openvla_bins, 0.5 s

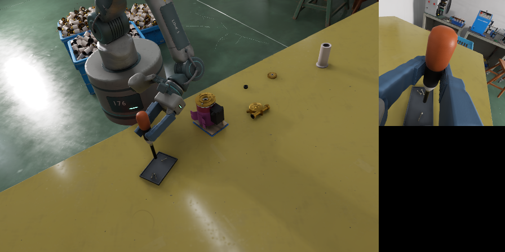R -142 18 879, -57 79 -21, -75 -39 54, 28. Base. Camera 781, -13 -70 -71

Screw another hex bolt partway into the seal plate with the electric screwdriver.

118 146 113 136 174 173 0 128 128 128
